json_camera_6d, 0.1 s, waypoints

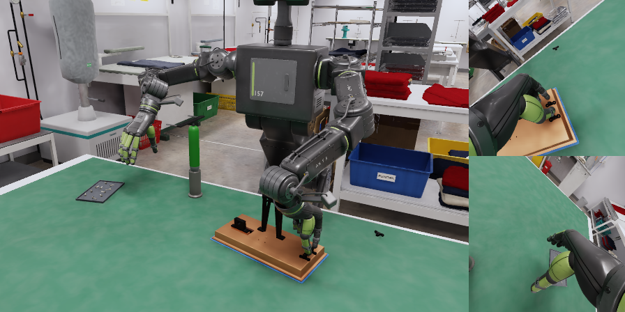R -292 -3 1191, -1 94 35, -46 31 -83, 96, tips 15 -12 123, 21 106 124, 4 106 125, -13 107 122, -28 104 102. L 186 219 893, 10 96 27, -59 27 -76, 9, tips 15 -30 124, 15 -64 125, 6 -43 73, -10 -40 65, -21 -39 59. Base. Camera 562, 1 -93 -36
{"right": {"position": [-0.292, -0.003, 1.191], "rotation": [0.889, 0.170, -0.425, -0.457, 0.309, -0.834], "gripper": 0.096, "thumb": [0.015, -0.012, 0.123], "index": [0.021, 0.106, 0.124], "middle": [0.004, 0.106, 0.125], "ring": [-0.013, 0.107, 0.122], "little": [-0.028, 0.104, 0.102]}, "left": {"position": [0.186, 0.219, 0.893], "rotation": [0.802, 0.079, -0.591, -0.588, 0.272, -0.761], "gripper": 0.009, "thumb": [0.015, -0.030, 0.124], "index": [0.015, -0.064, 0.125], "middle": [0.006, -0.043, 0.073], "ring": [-0.010, -0.040, 0.065], "little": [-0.021, -0.039, 0.059]}, "base": [0.000, 0.000, 0.000]}

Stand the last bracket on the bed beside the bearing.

{"right": {"position": [-0.293, -0.002, 1.191], "rotation": [0.891, 0.174, -0.420, -0.454, 0.303, -0.838], "gripper": 0.096, "thumb": [0.015, -0.012, 0.123], "index": [0.021, 0.106, 0.124], "middle": [0.004, 0.106, 0.125], "ring": [-0.013, 0.107, 0.122], "little": [-0.028, 0.104, 0.102]}, "left": {"position": [0.187, 0.218, 0.893], "rotation": [0.808, 0.072, -0.585, -0.579, 0.280, -0.766], "gripper": 0.009, "thumb": [0.015, -0.029, 0.124], "index": [0.015, -0.065, 0.125], "middle": [0.006, -0.043, 0.073], "ring": [-0.010, -0.040, 0.066], "little": [-0.021, -0.039, 0.058]}, "base": [0.000, -0.001, 0.000]}
